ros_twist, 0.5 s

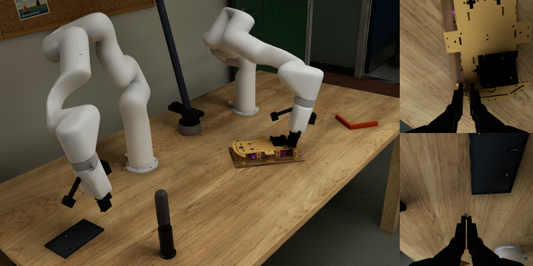R 283 -650 102, 3 20 -98, -100 -3 -4, 2. L 486 62 79, -17 -16 -97, -67 74 -1, 11. Camera 1227 -1187 815, -63 64 -44, 73 68 -6

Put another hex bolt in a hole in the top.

right_twist: {linear: {x: 0.105, y: 0.132, z: 0.083}, angular: {x: -0.07, y: -0.26, z: 0.64}}
right_gripper: {position: 0.000}
left_twist: {linear: {x: 0.011, y: -0.013, z: 0.041}, angular: {x: -0.11, y: 0.09, z: -0.03}}
left_gripper: {position: 0.016}
